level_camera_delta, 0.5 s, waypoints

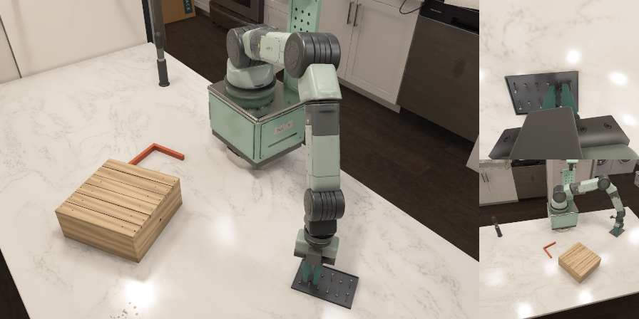R 175 885 656, -4 99 -11, -95 0 30, 13. Camera 913, 0 62 78, 100 0 0

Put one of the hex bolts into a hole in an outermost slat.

R499513500500500500500
